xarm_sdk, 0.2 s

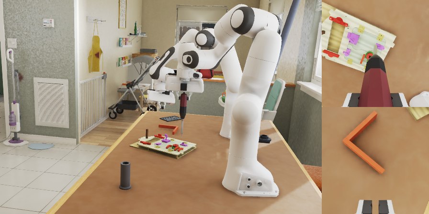R 526 -463 124, -20 56 -81, 82 54 17, 8. L 345 -29 282, 0 0 -100, -100 0 0, 34. Camera 208 1623 590, 15 -96 -22, -99 -16 4
right.set_servo_cartesian([526.2, -462.6, 123.5, 168.1, -34.5, 130.3])
right.set_gripper_position(81)
left.set_servo_cartesian([345.1, -29.0, 281.8, -179.9, -0.1, -89.9])
left.set_gripper_position(363)

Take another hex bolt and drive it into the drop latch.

right.set_servo_cartesian([525.0, -512.0, 107.9, 171.3, -23.4, 131.7])
right.set_gripper_position(187)
left.set_servo_cartesian([332.1, -20.0, 272.4, -180.1, 0.1, -89.9])
left.set_gripper_position(0)
